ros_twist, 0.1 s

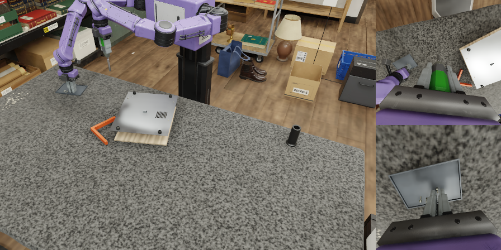R 545 -369 16, 3 1 -100, -42 91 0, 9. L 424 -166 275, -2 0 -100, 18 98 0, 33. Base. Camera 1252 941 919, -62 -45 -65, -60 80 1

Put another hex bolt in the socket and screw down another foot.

right_twist: {linear: {x: 0.000, y: 0.000, z: 0.000}, angular: {x: 0.00, y: 0.00, z: 0.00}}
right_gripper: {position: 0.007}
left_twist: {linear: {x: 0.000, y: 0.000, z: 0.000}, angular: {x: 0.00, y: 0.00, z: 0.00}}
left_gripper: {position: 0.023}
cmd_vel: {linear: {x: 0.000, y: 0.000}, angular: {z: 0.00}}
